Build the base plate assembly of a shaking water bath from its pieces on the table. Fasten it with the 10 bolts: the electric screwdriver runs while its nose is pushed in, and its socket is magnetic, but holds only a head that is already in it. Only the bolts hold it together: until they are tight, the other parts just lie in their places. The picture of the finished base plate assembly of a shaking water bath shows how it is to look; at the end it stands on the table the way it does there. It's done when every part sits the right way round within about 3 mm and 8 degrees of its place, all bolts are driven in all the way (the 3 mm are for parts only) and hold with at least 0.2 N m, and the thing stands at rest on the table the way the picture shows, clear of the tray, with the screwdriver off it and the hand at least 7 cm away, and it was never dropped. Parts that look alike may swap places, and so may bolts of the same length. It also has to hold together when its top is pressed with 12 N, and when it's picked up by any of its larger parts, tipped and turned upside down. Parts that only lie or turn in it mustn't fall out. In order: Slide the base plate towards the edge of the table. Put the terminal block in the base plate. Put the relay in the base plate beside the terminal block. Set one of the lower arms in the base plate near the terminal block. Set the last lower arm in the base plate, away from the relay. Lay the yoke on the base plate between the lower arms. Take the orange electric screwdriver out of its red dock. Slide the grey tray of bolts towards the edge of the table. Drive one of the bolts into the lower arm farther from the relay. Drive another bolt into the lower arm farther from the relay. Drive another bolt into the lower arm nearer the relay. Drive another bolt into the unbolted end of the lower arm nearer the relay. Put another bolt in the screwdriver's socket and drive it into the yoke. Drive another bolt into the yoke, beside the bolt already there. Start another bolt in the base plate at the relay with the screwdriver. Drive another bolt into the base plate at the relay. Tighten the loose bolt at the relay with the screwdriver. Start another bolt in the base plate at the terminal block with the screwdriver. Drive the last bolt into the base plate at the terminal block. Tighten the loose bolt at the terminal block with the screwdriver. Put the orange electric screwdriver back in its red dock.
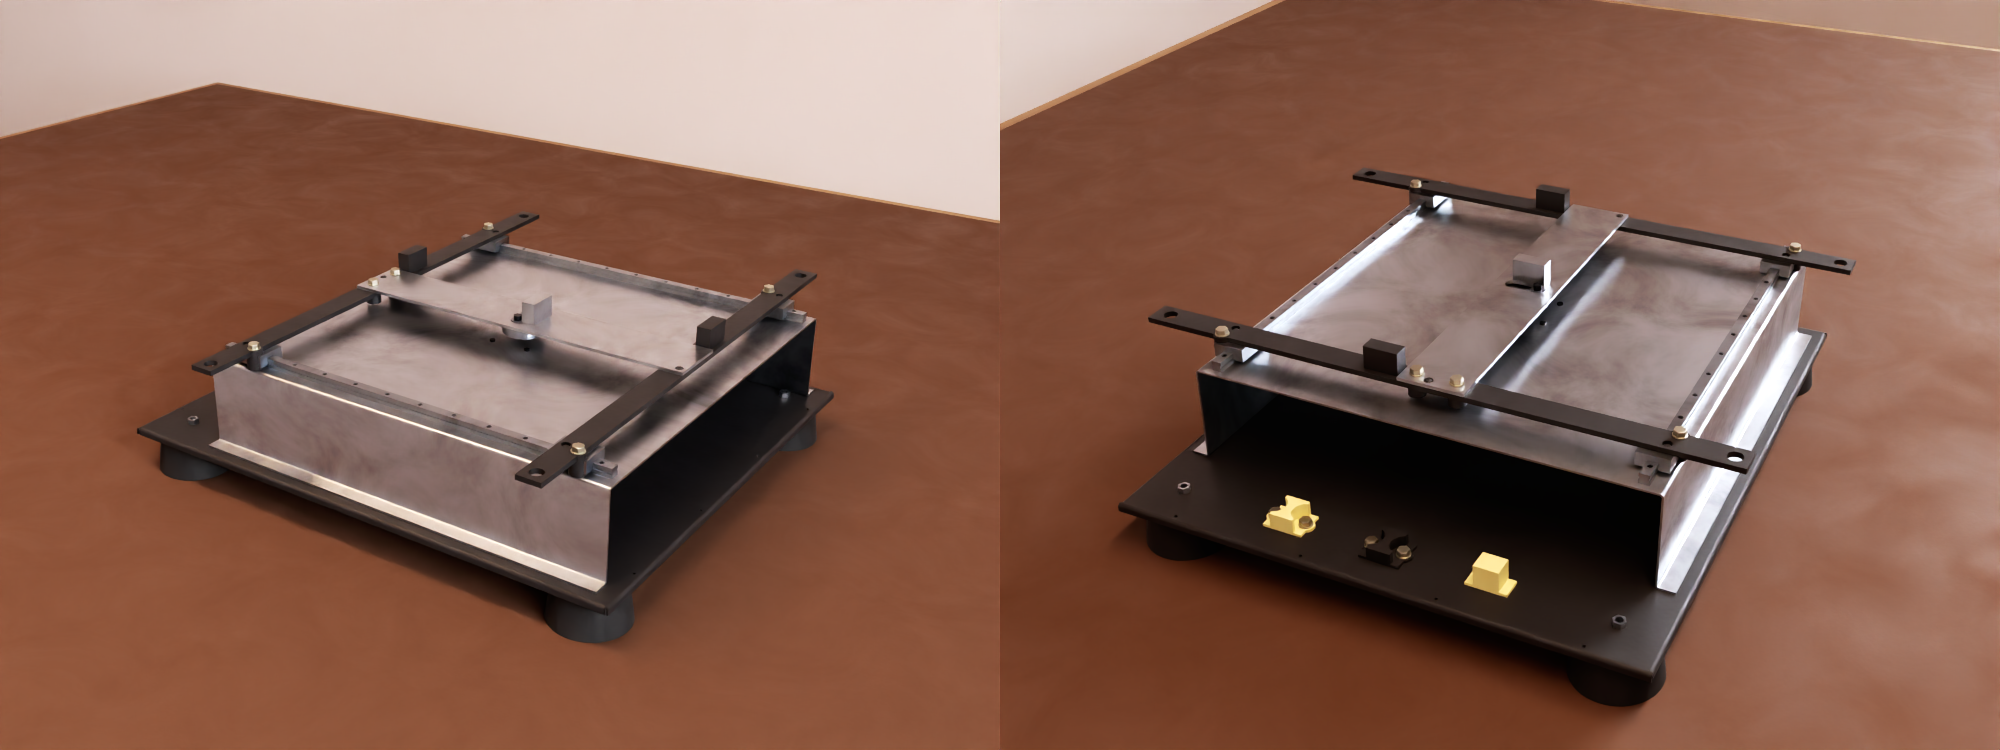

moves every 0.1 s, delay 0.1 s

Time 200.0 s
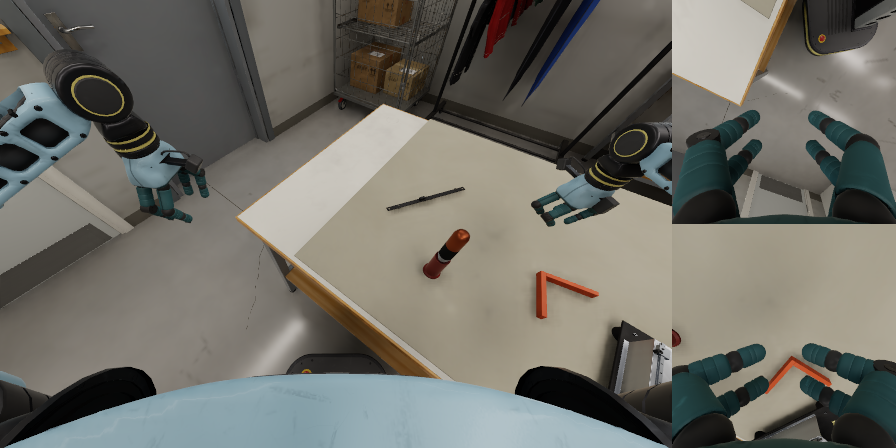C556 R634619328500600500599500514031t519477609i519523609m481523609r481477609e621558256 L424592323500600500481500402050t519533631i519467631m481467631r481533631e376559265 E500555

B540548532
B538545530
R500499498 B534539527
B528532522
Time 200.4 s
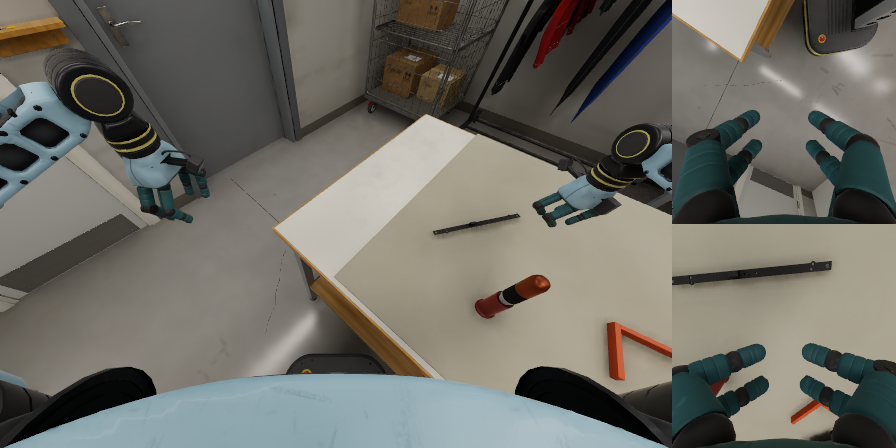C556 R635619328500600500599500514031t519477609i519523609m481523609r481477609e625558252 L425592322500600500481500402050t519533631i519467631m481467631r481533631e379559264 E500555

B519523515
B510512508
hold
hold
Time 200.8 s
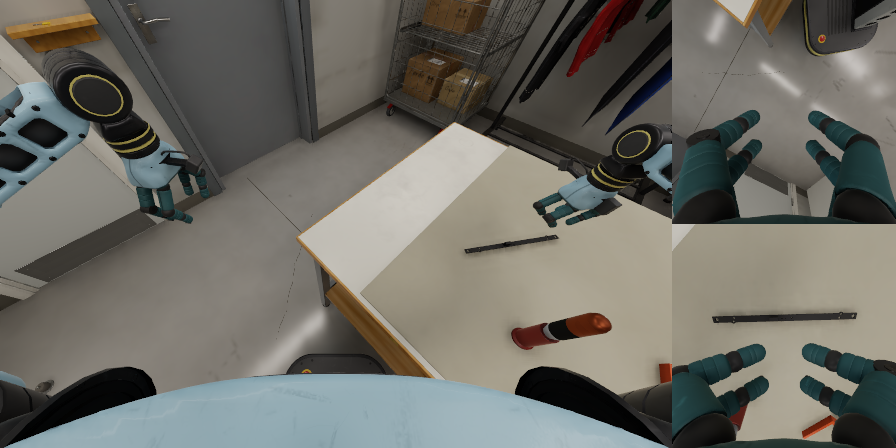C556 R635618327501600499599500514031t519477609i519523609m481523609r481477609e626557251 L425592322500600500481500402050t519533631i519467631m481467631r481533631e380558263 E500555

hold
hold
hold
hold
